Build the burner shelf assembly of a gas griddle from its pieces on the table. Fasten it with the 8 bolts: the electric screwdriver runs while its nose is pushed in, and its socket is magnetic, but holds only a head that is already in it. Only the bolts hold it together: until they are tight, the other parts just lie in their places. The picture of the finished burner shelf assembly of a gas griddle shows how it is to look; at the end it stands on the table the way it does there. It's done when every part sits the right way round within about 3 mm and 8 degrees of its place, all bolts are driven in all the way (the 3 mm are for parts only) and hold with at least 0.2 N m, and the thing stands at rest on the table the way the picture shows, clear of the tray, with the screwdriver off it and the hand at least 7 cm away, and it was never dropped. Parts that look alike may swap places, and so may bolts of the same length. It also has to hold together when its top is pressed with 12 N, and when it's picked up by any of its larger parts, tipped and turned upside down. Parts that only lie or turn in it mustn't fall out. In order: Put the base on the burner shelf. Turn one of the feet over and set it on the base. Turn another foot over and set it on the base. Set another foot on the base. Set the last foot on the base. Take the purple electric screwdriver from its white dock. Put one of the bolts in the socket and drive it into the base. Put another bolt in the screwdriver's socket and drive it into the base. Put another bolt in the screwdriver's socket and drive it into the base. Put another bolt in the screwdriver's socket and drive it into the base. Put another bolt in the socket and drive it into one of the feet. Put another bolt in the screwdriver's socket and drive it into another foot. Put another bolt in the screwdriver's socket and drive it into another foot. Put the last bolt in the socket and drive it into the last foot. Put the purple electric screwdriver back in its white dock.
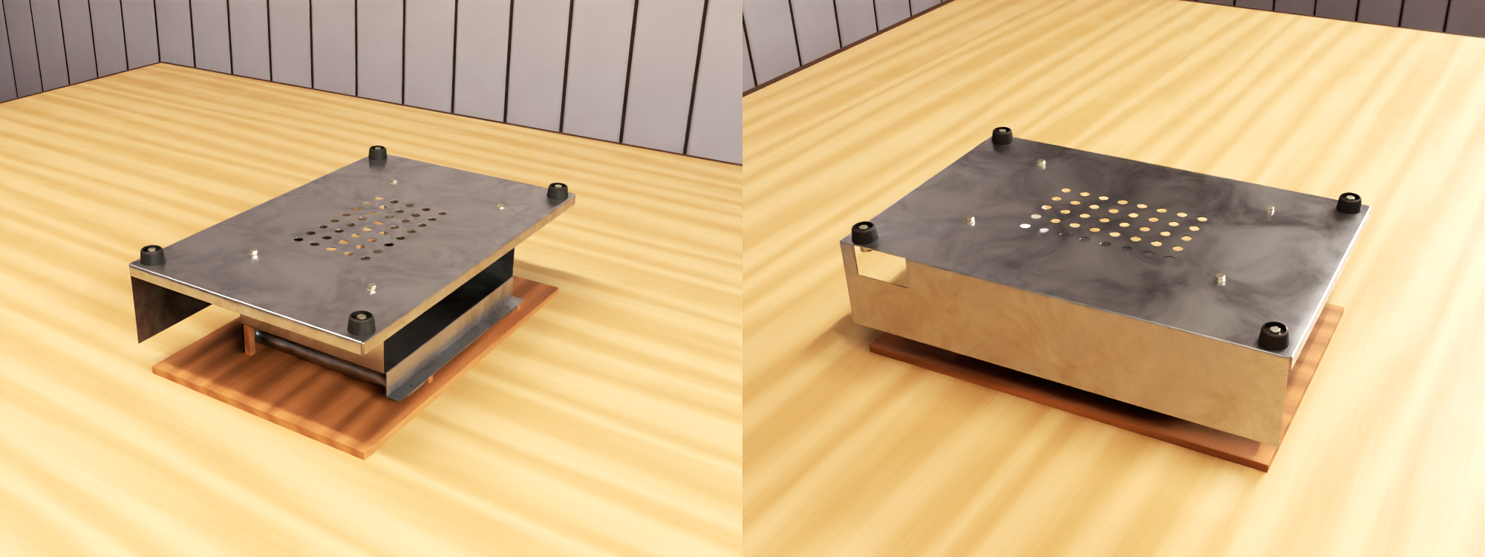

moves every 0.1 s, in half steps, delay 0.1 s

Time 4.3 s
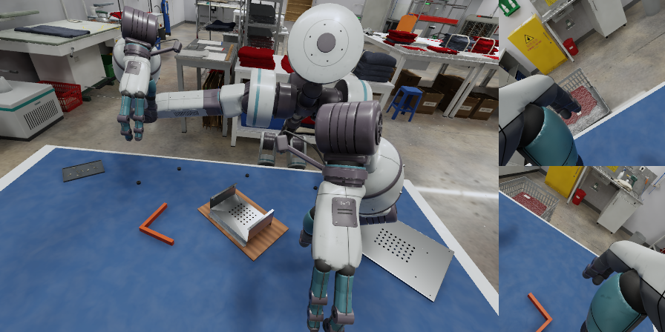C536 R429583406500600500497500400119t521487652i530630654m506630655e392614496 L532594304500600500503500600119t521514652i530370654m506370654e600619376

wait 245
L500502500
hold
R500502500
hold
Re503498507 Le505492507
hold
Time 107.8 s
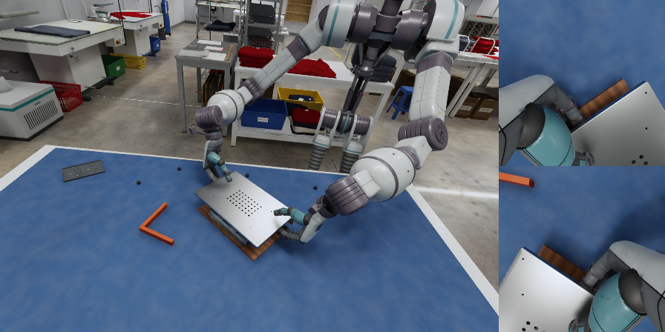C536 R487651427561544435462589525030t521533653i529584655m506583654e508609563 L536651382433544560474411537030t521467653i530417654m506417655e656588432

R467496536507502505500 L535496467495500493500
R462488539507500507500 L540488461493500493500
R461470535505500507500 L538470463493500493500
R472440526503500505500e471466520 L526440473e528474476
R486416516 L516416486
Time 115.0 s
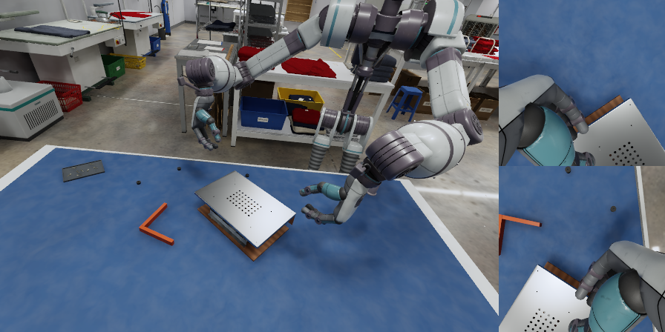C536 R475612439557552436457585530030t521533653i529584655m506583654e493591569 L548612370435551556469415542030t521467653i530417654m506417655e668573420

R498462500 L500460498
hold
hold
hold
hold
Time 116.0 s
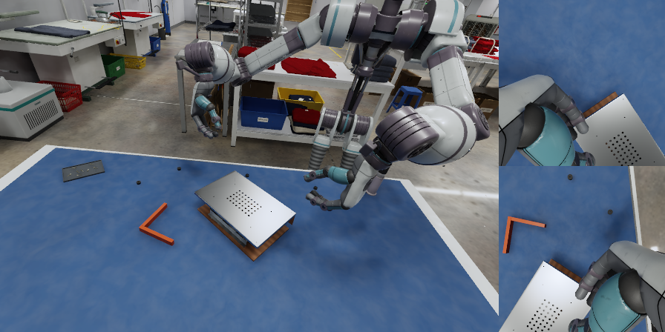C536 R475602439558552437457585531030t521533653i529584655m506583654e490588568 L548602371436551557469415541030t521467653i530417654m506417655e667570418

B498490503
B497487503
B496484504
B496482504
B496480505
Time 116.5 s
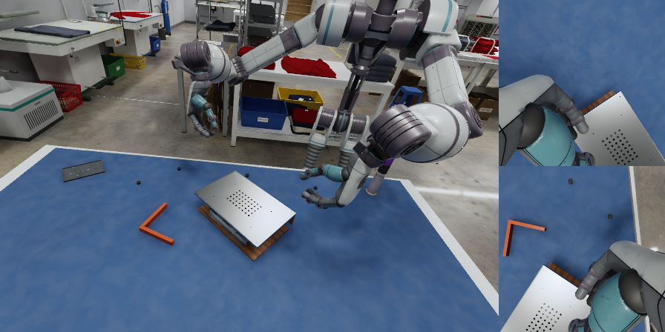C536 R471602440558552437457585530030t521533653i529584655m506583654e485588569 L546602372435551556468415541030t521467653i530417654m506417655e664570421

B495477506
B494474507
B493472507
B493470507
B493468508
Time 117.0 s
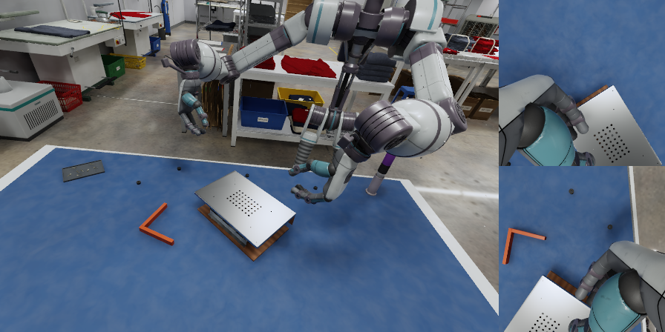C536 R462602442559552439456585529030t521533653i529584655m506583654e473588572 L538602377434551555467415540030t521467653i530417654m506417655e655570428

B492467509
B492465509
B492463509
B492462510
B491461510
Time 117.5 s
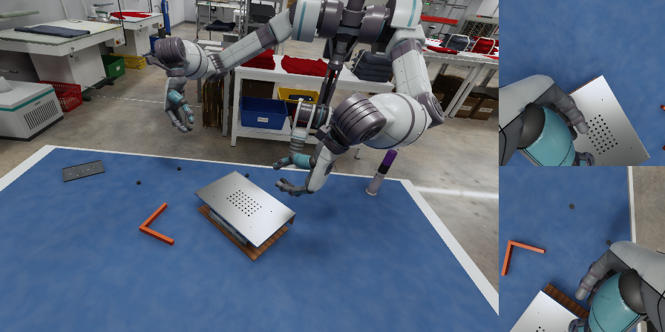C536 R450602445561552440455585528030t521533653i529584655m506583654e456588575 L528602382432551553466415539030t521467653i530417654m506417655e643570437

B491460510
B490459510
B490459511
B491458511
B491458510
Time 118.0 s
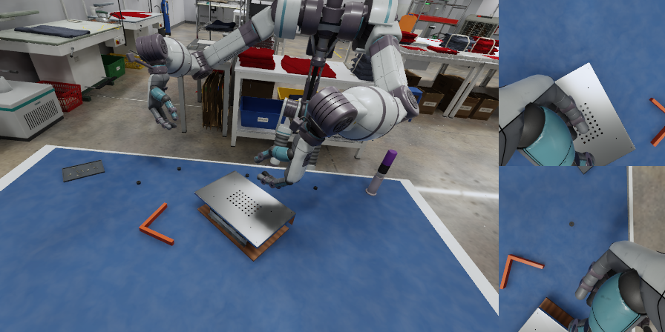C536 R435602449563552443454585526030t521533653i529584655m506583654e436588579 L515602388430551550465415538030t521467653i530417654m506417655e628570448

B491458510
B491459510
B491460511
B491460510
B491461510
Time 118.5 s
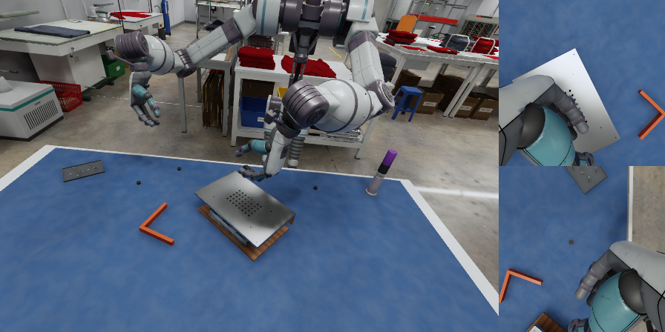C536 R417602452566552445453585524030t521533653i529584655m506583654e415588581 L500602394428551547463415537030t521467653i530417654m506417655e611570458

B491462510
B491463510
B492465509
B493467508
B493468508
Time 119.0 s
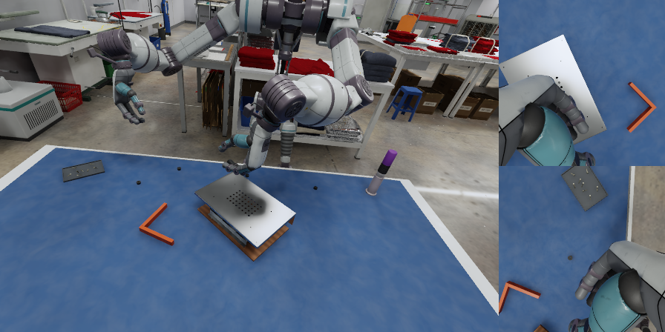C536 R403602454568552448453585523030t521533653i529584655m506583654e396588583 L487602399427551545462415535030t521467653i530417654m506417655e597570467

B493470507
B493472507
B494475506
B495477506
B496480505
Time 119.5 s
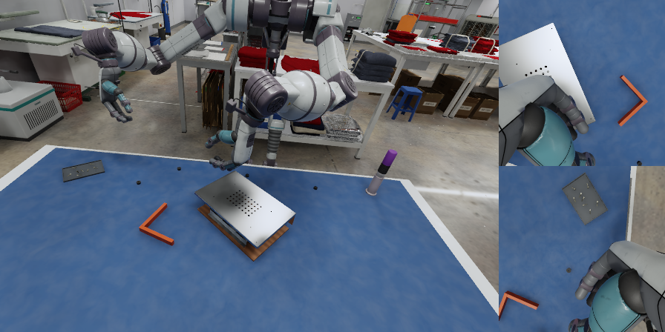C536 R392602455569552449452585521030t521533653i529584655m506583654e381588584 L477602403426551543461415534030t521467653i530417654m506417655e585570473

B496482505
B496485504
B497488503
B498491502
B499493502
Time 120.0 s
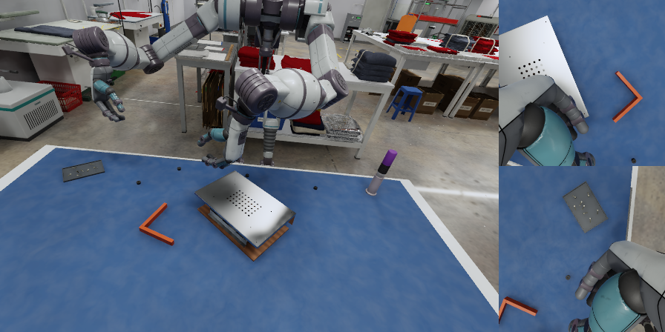C536 R385602455570552451452585521030t521533653i529584655m506583654e373588585 L472602405425551542460415534030t521467653i530417654m506417655e578570477

hold
hold
hold
hold
hold
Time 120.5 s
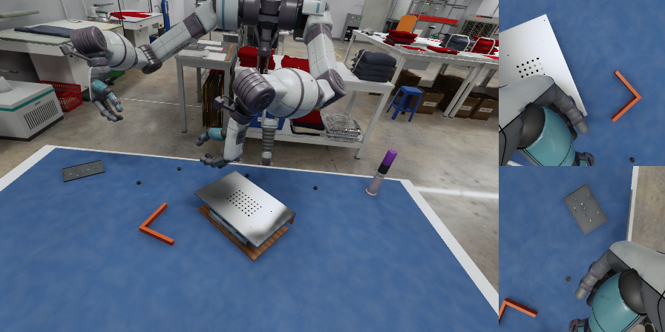C536 R384602455570552451452585521030t521533653i529584655m506583654e371588585 L471602405425551541460415534030t521467653i530417654m506417655e577570477

hold
hold
hold
hold
hold
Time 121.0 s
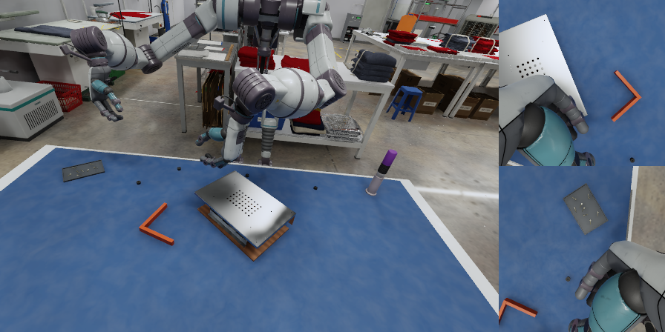C536 R384602455570552451452585521030t521533653i529584655m506583654e371588585 L471602405425551541460415534030t521467653i530417654m506417655e577570477

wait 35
Rt500494502i499508502m500495497
Rt500479503i497523503m501480481
Rt501468501i495535500m502472460
Rt501463497i494532497m502479448
Rt501473496i495522495m501492465
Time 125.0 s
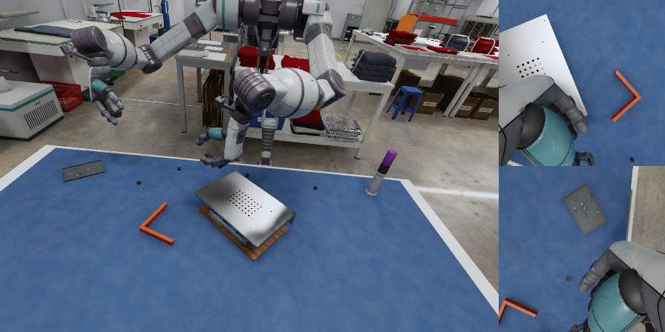C536 R384602455570552451452585521051t521513656i526607658m507562632e371588585 L471602405425551541460415534030t521467653i530417654m506417655e577570477

Rt500485497m501500481
hold
hold
Rm500500499
hold
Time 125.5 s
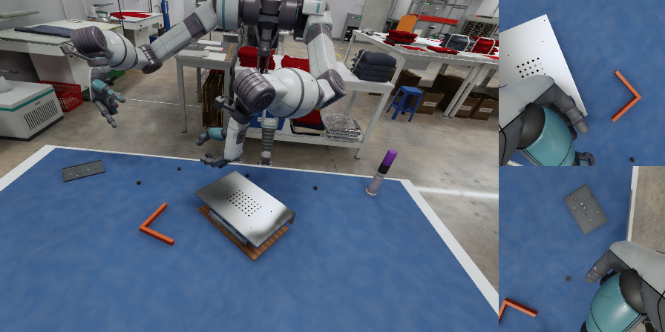C536 R384602455570552451452585521083t521486652i522624654m509554593e371588585 L471602405425551541460415534030t521467653i530417654m506417655e577570477

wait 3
R500500500500498502500t500506501i500498500
R500502498495490505500t500509501i500495500
R503504494492482511500t500510501i500495500
R503508490487472518500t500509500i500496498
R504508488482464524500t500509500i500497498
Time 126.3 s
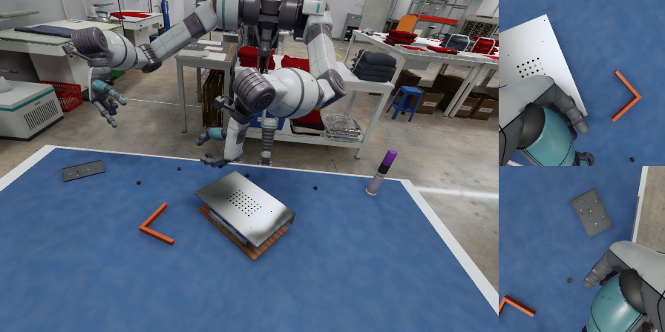C536 R384603455571554455445583513068t522496653i522614657m509554593e371587585 L471602405425551541460415534030t521467653i530417654m506417655e577570477

R506514487482458528500t500510500
R508516485482456530500t500511500i500496499
R511522483481456532500t500510498i499493500
R511530481483456532500t501510491i500491495
R513536482485456534500t502511484i501490490
